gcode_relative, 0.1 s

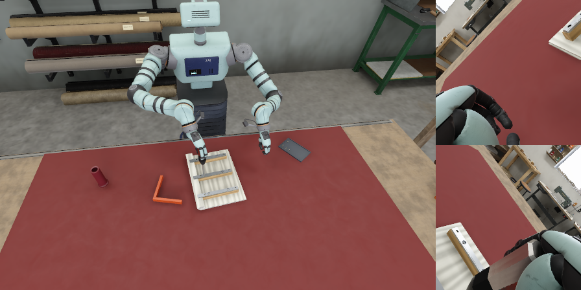R 679 -60 189, 7 5 -100, 94 34 8, 24, tips 7 21 103, 20 59 105, 3 56 105. L 614 248 84, 0 0 -100, -98 -22 0, 2, tips 14 -29 90, 15 -50 92, 6 -37 62. Base. Camera 1329 -89 981, -66 10 -75, 14 99 1

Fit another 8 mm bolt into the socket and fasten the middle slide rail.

T1 G91 G1 X-7.9 Y-3.5 Z-1.3 A0.9 B-2.8 C-0.2 S8.9
T2 G91 G1 X-0.4 Y-0.3 Z0.4 A0.0 B0.0 C0.0 S2.4
